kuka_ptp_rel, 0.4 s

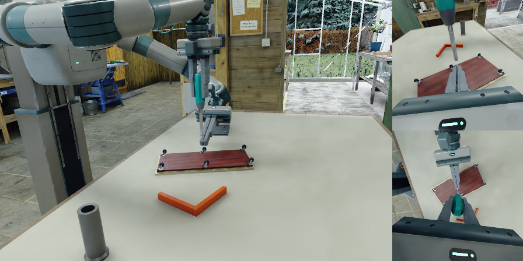R joints 86 24 -79 99 -93 100 1, 600 -74 1002, 0 0 -100, 96 -28 0, 28. L joints 57 31 -82 88 -59 35 -70, 601 -55 834, 0 -90 -44, -100 0 0, 2. Torso joints 718. Base. Camera 882 -897 1156, -33 89 -30, 94 33 -5

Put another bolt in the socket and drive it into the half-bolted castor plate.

R: PTP_REL {A1 -0.01, A2 0.05, A3 0.00, A4 0.00, A5 0.00, A6 -0.02, A7 -0.05}
R: GRIP(0.2)
L: PTP_REL {A1 0.16, A2 -0.32, A3 -0.22, A4 -0.02, A5 -0.24, A6 -0.27, A7 0.40}
L: GRIP(0.0)
